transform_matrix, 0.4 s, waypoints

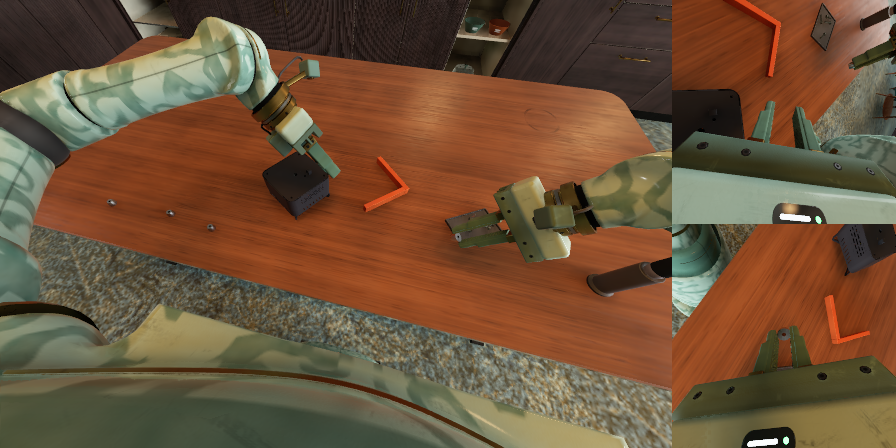R 412 -162 123, 0 58 -81, 66 61 44, 17. L 474 103 163, 0 -61 -79, -69 -57 44, 26. Base. Head 14 60. Camera 182 16 479, 48 12 -87, 24 -97 0
right matrix: -0.753 0.658 -0.004 0.412 0.532 0.613 0.585 -0.162 0.387 0.438 -0.811 0.123; gripper: 0.017
left matrix: 0.726 -0.688 -0.002 0.474 -0.547 -0.575 -0.609 0.103 0.418 0.443 -0.793 0.163; gripper: 0.026
base: 0.000 0.000 0.000
head: 0.245 1.052

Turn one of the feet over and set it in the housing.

right matrix: -0.639 0.769 -0.001 0.402 0.310 0.259 0.915 -0.081 0.704 0.585 -0.404 0.178; gripper: 0.013
left matrix: 0.623 -0.782 -0.010 0.437 -0.309 -0.235 -0.922 0.060 0.718 0.578 -0.388 0.192
